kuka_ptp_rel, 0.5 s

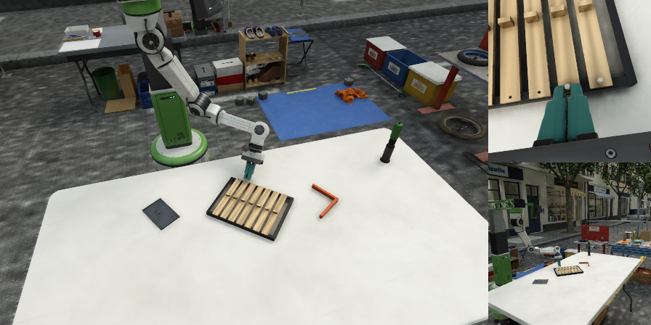R joints -95 20 43 66 -54 -87 -80, 669 308 42, 49 -41 -77, -64 -77 0, 6. Torso joints 560. Base. Camera 1609 83 1032, -71 16 -68, 24 97 -3

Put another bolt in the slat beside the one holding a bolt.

PTP_REL {A1 0.23, A2 -0.26, A3 0.00, A4 -0.26, A5 0.12, A6 0.47, A7 0.14}
GRIP(0.1)
